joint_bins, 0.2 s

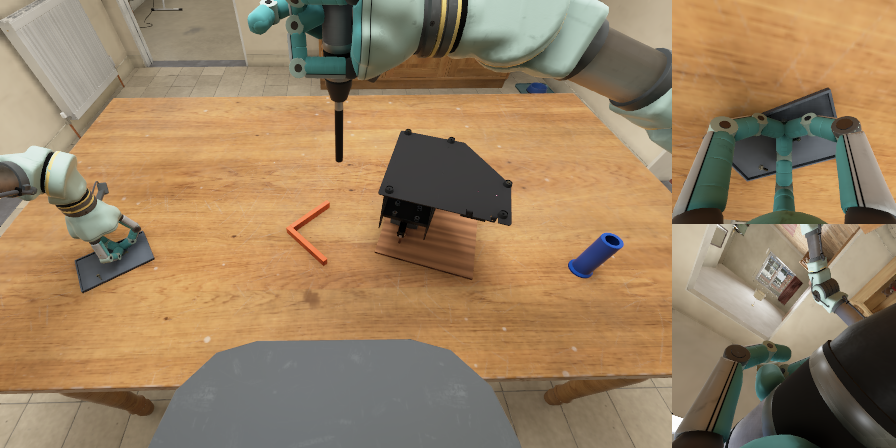R joints 91 38 -70 116 -55 24 46, 426 72 500, 0 100 -1, -99 -1 -15, 2, tips 0 0 136, -5 -3 83, 13 -16 80. L joints 89 53 -125 65 -93 68 -59, 525 492 1, 0 0 -100, 66 -75 0, 0, tips 0 9 131, 7 -4 131, -6 -3 131. Torso joints 336. Base. Camera 103 0 606, 63 -1 -77, -1 -100 0

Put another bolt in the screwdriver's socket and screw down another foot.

128 128 128 128 128 128 128 6 128 128 128 127 128 127 127 128 127 129 128 128 129 127 128 129 0 128 128 128 128 128 128 128 128 128 128 128 128 128
